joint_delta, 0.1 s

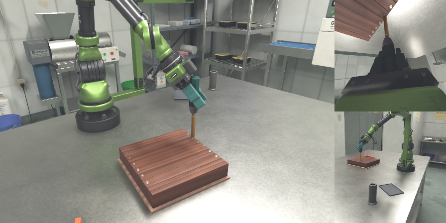R joints 10 4 24 125 38 25 -71, 402 154 177, 47 40 -79, -64 76 0, 33. Camera 847 -312 432, -72 56 -41, 62 78 -2

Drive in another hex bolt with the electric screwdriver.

R502503503503516491487468
